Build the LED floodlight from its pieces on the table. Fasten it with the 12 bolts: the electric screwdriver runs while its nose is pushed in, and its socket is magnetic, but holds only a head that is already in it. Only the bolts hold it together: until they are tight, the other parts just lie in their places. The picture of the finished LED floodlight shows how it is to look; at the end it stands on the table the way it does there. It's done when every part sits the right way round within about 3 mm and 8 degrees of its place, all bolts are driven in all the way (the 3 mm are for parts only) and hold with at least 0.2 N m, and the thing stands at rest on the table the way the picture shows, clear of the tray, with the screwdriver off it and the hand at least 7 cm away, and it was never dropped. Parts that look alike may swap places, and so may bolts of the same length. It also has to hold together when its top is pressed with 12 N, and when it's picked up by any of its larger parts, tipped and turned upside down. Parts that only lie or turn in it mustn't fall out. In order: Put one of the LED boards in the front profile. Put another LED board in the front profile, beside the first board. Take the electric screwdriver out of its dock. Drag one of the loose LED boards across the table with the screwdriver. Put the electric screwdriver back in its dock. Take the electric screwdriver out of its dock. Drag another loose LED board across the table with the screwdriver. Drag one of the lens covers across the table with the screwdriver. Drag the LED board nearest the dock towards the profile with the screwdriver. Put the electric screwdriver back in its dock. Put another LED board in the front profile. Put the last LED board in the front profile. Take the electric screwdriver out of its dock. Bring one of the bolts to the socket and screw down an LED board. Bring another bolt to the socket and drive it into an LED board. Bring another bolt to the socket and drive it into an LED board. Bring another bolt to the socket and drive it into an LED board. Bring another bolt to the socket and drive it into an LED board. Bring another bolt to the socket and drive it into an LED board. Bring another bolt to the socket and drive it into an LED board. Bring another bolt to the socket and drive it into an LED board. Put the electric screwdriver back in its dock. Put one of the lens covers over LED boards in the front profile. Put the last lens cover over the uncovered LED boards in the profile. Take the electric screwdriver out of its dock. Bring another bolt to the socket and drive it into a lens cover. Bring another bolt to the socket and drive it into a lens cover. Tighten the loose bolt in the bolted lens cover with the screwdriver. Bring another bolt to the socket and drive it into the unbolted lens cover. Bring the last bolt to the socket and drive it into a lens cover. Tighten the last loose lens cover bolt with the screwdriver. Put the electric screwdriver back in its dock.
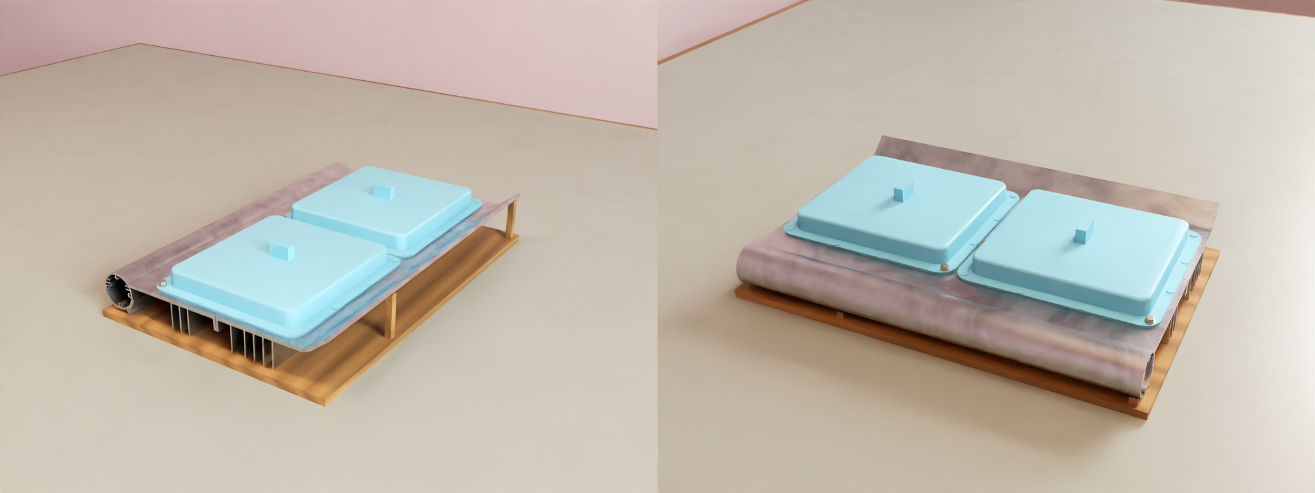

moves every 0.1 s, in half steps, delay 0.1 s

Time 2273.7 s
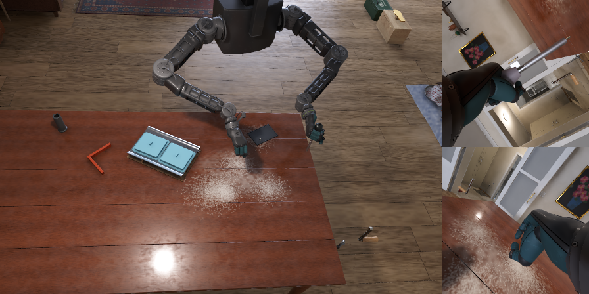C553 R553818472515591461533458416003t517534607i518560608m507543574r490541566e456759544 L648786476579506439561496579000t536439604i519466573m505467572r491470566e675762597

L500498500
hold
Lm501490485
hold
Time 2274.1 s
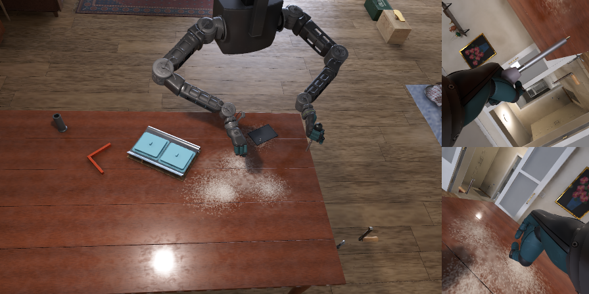C553 R553818472515591461534458416003t517534607i518560608m507543574r490541566e456759544 L647785476579506438562496579000t536439604i519466573m505467572r491470566e675762597

B500500498
B500500492
B500500483
B500500473
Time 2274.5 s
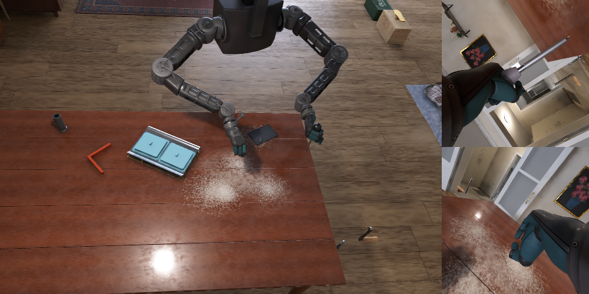C553 R551818472515591461532458415003t517534607i518560608m507543574r490541566e455759545 L645785475578506437563496578000t536439604i519466573m506467572r491470566e675762596

Lm500490485r499489489 B500500464
B500500456
B500500449
B500500442
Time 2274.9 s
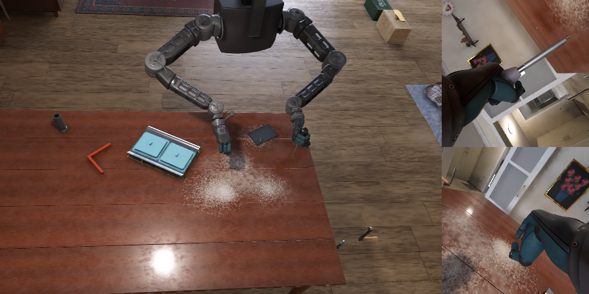C553 R531818474510591459522458412003t517534607i518560608m507543574r490541566e445759556 L625785466570506429571496570000t536439604i519466573m506467572r491470566e670762585

B500500436
B500500430
B500500425
B500500422
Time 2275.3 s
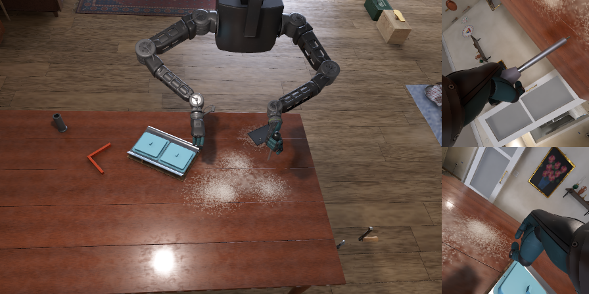C553 R494818484501591458502458409003t517534607i518560608m507543574r490541566e428759586 L584785455552506415585496552000t536439604i519466573m506467572r491470566e653762559

Lm499490485 B500500420
B500500418
B500500418
B500500419
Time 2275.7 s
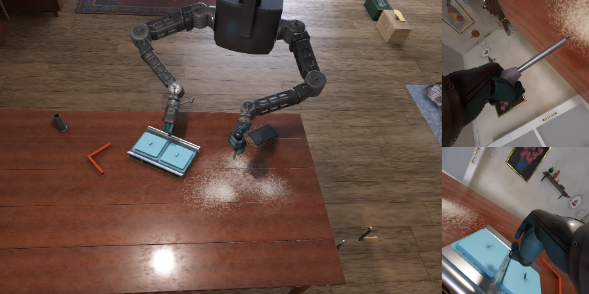C553 R463818501492591459482458411003t517534607i518560608m507543574r490541566e421759610 L544785453533506406594496533000t536439604i519466573m505467572r491470566e636762543

Lr498489489 B500500420
B500500423
B500500427
Lm500490486r499489489 B500500431
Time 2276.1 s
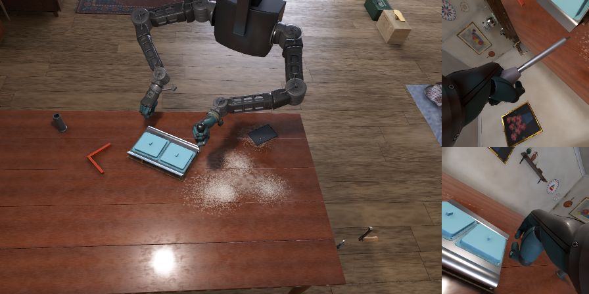C553 R433818527482591462462458418003t517534607i518560608m507543574r490541566e417759644 L501785462510506401599496510000t536439604i519466573m505467571r491470566e611762527

B500500437
B500500444
B500500451
B500500458
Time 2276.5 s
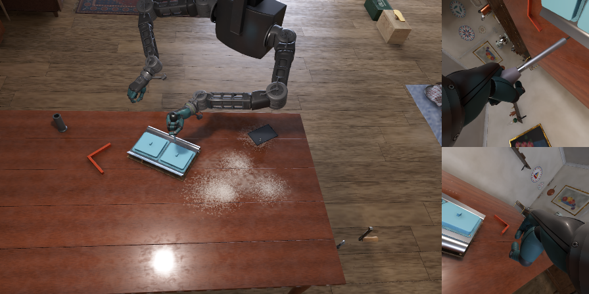C553 R413818555475591466446458427003t517534607i518560608m507543574r490541566e422759675 L466786477490506401599496490000t536439604i519466573m505467571r491470566e584762517

Lm501489487 B500500467
Lr500489489 B500500476
Lm500489488 B500500485
hold
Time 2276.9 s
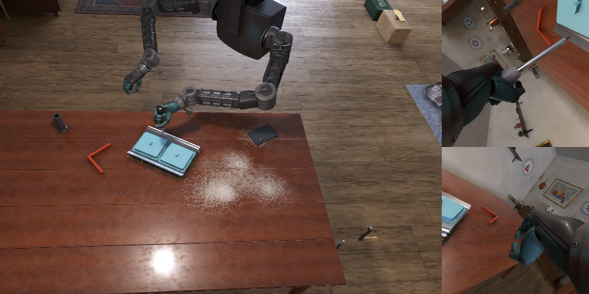C553 R407818566472591468441458431003t517534607i518560608m507543574r490541566e425759686 L454786484482506402598496482000t536439604i520466573m506467571r491470566e574762516

hold
Lr499489488
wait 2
Lm500489488
hold
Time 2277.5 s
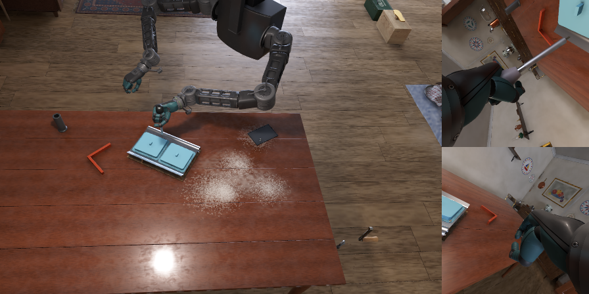C553 R407818566472591468441458431003t517534607i518560608m507543574r490541566e425759686 L454786484482506402598496482000t536439604i519466573m506467571r491470566e574762516

hold
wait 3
Lm500489489
hold
L502510499
